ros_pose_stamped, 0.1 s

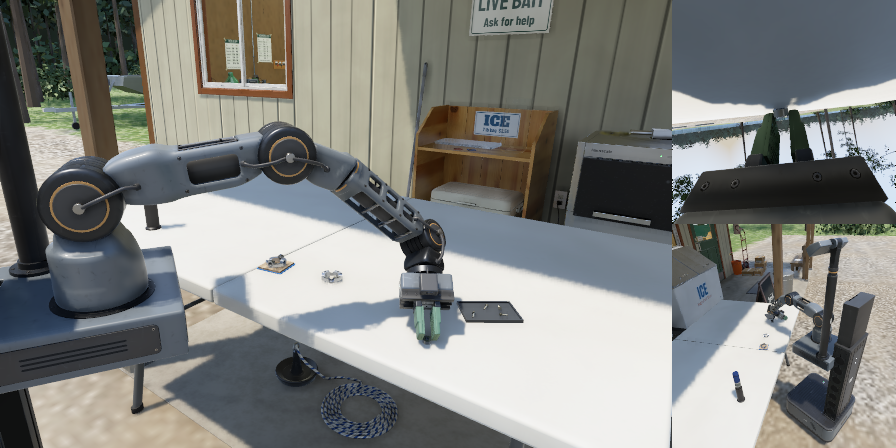R 586 -177 27, -33 -69 -64, 90 -43 0, 15. Base. Camera 154 -773 475, 37 87 -32, 92 -39 0
pose: {position: {x: 0.5858, y: -0.1771, z: 0.0274}, orientation: {x: 0.767, y: 0.484, z: -0.358, w: 0.224}}
gripper: {position: 0.0155}
base: {forward: 0.0000, left: 0.0000, turn_left: 0.000}

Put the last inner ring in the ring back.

pose: {position: {x: 0.5843, y: -0.1805, z: 0.0299}, orientation: {x: 0.799, y: 0.504, z: -0.279, w: 0.173}}
gripper: {position: 0.0132}
